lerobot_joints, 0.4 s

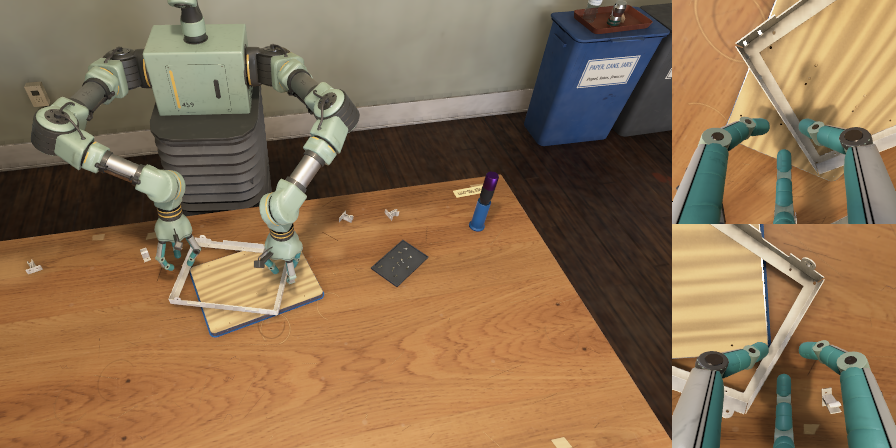R joints 100 16 -117 99 -118 76 -16, 522 -55 62, 19 -3 -98, -19 -98 -1, 41, tips 0 -29 147, 25 14 147, -25 14 147. L joints 103 30 -127 80 -93 74 -79, 578 236 67, 1 1 -100, -18 -98 -1, 39, tips 0 28 146, 24 -14 146, -24 -14 147. Torso joints 302. Base. Camera 1437 295 1165, -68 6 -73, 7 100 2
{"right_j1.pos": 99.7, "right_j2.pos": 15.9, "right_j3.pos": -117.3, "right_j4.pos": 99.1, "right_j5.pos": -118.0, "right_j6.pos": 75.9, "right_j7.pos": -15.5, "right_grip.pos": 29, "right_thumb_x.pos": 0.0, "right_thumb_y.pos": -28.7, "right_thumb_z.pos": 146.8, "right_index_x.pos": 24.6, "right_index_y.pos": 14.0, "right_index_z.pos": 146.6, "right_middle_x.pos": -24.9, "right_middle_y.pos": 14.3, "right_middle_z.pos": 146.9, "left_j1.pos": 103.2, "left_j2.pos": 30.0, "left_j3.pos": -127.0, "left_j4.pos": 79.7, "left_j5.pos": -93.3, "left_j6.pos": 74.3, "left_j7.pos": -79.5, "left_grip.pos": 28, "left_thumb_x.pos": 0.0, "left_thumb_y.pos": 27.8, "left_thumb_z.pos": 146.4, "left_index_x.pos": 23.9, "left_index_y.pos": -13.6, "left_index_z.pos": 146.4, "left_middle_x.pos": -24.0, "left_middle_y.pos": -13.6, "left_middle_z.pos": 146.6, "t1.pos": 302.3, "forward.pos": 0.0, "left.pos": 0.0, "turn_left.pos": 0.0}

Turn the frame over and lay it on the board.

{"right_j1.pos": 98.7, "right_j2.pos": 15.7, "right_j3.pos": -117.7, "right_j4.pos": 98.6, "right_j5.pos": -118.8, "right_j6.pos": 75.3, "right_j7.pos": -15.0, "right_grip.pos": 29, "right_thumb_x.pos": 0.0, "right_thumb_y.pos": -29.5, "right_thumb_z.pos": 146.9, "right_index_x.pos": 24.6, "right_index_y.pos": 13.8, "right_index_z.pos": 146.7, "right_middle_x.pos": -25.3, "right_middle_y.pos": 14.6, "right_middle_z.pos": 146.9, "left_j1.pos": 102.2, "left_j2.pos": 29.9, "left_j3.pos": -127.0, "left_j4.pos": 79.3, "left_j5.pos": -93.5, "left_j6.pos": 73.5, "left_j7.pos": -79.1, "left_grip.pos": 28, "left_thumb_x.pos": 0.0, "left_thumb_y.pos": 27.9, "left_thumb_z.pos": 146.3, "left_index_x.pos": 24.1, "left_index_y.pos": -13.6, "left_index_z.pos": 146.3, "left_middle_x.pos": -24.1, "left_middle_y.pos": -13.6, "left_middle_z.pos": 146.5, "t1.pos": 302.3, "forward.pos": -0.1, "left.pos": -0.1, "turn_left.pos": 0.0}
